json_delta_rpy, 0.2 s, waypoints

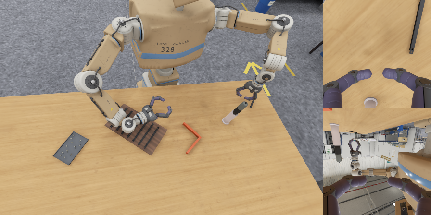R 344 -142 909, -26 97 0, -97 -26 0, 36, tips 0 -26 130, 0 26 131. L 413 365 833, -1 0 -100, 75 66 0, 18, tips 0 18 130, 0 -17 130. Base. Camera 714 -417 1637, -42 28 -86, 36 92 12

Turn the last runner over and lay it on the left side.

{"right": {"position": {"x": -0.1, "y": -0.2, "z": 0.1}, "grip": 0.29, "thumb": {"thumb_x": 0.0, "thumb_y": -0.6, "thumb_z": -0.1}, "index": {"index_x": 0.0, "index_y": 0.1, "index_z": 0.0}}, "left": {"position": {"x": 4.6, "y": 52.2, "z": -7.4}, "rotation": {"roll": 0.5, "pitch": -0.1, "yaw": -2.5}, "grip": 0.15, "thumb": {"thumb_x": 0.0, "thumb_y": 0.0, "thumb_z": -0.1}, "index": {"index_x": 0.0, "index_y": -0.1, "index_z": -0.1}}, "base": {"forward": 0.0, "left": 0.3, "turn_left": 0.0}}
